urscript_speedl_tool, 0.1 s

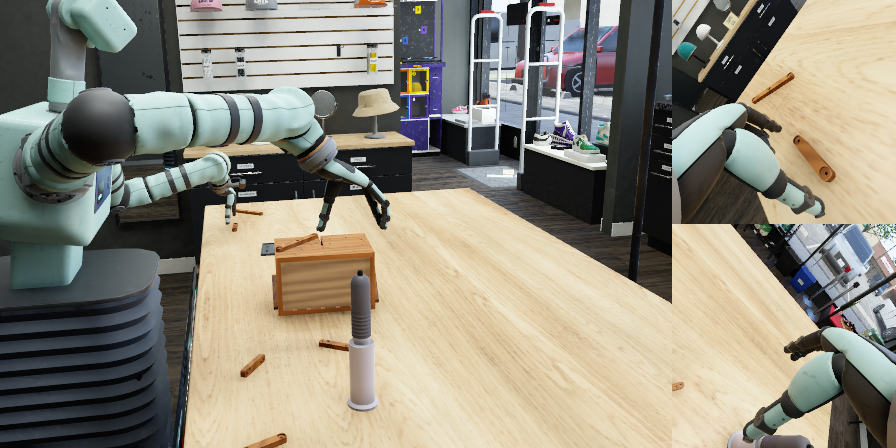R 17 283 1015, 0 100 -1, 98 0 17, 81, tips 13 -10 103, 18 89 104, 3 89 105. L -336 505 1924, 0 100 0, -5 0 -100, 60, tips 13 10 103, 13 -88 104, 5 -37 62. Base. Camera 543, -1 27 96, 100 3 0

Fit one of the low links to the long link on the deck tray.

speedl(in_tool([0.000, 0.000, 0.000, 0.00, 0.00, 0.00]), a=5) # right
rq_move(0) # right
set_thumb([0.000, 0.000, 0.000]) # right
set_index([0.000, 0.000, 0.000]) # right
set_middle([0.000, 0.000, 0.000]) # right
speedl(in_tool([0.007, 0.008, 0.007, -0.03, 0.03, -0.29]), a=5) # left
rq_move(67) # left
set_thumb([0.000, 0.000, 0.000]) # left
set_index([0.000, 0.000, 0.000]) # left
set_middle([0.000, 0.000, 0.000]) # left
set_base([0.000, 0.000, 0.00])
